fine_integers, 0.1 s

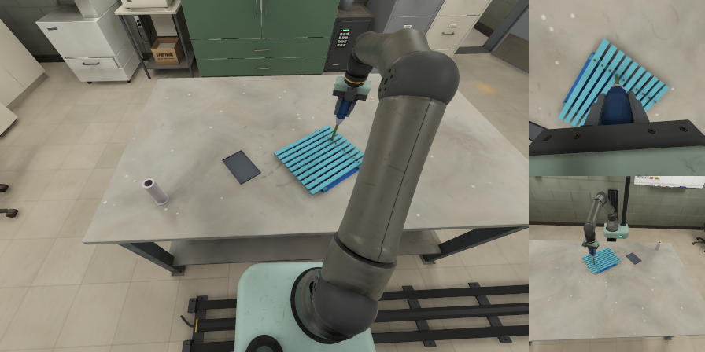R 643 -157 175, 1 0 -100, -30 -96 0, 33. Base. Camera 4 149 670, 57 -1 -82, -2 -100 0
64269,-15746,17461,-31042,4689,-105,3345,0,0,0

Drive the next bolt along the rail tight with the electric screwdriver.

64286,-15719,17068,-30999,4683,-101,2354,0,-1,0
